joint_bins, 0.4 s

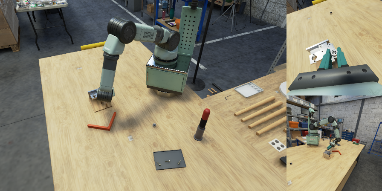R joints 26 61 0 100 -48 67 -17, 270 -328 102, -71 -41 -57, -50 87 0, 21. Camera 1030 166 841, -71 -24 -66, -32 95 1

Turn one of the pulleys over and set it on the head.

127 130 127 128 127 127 129 0
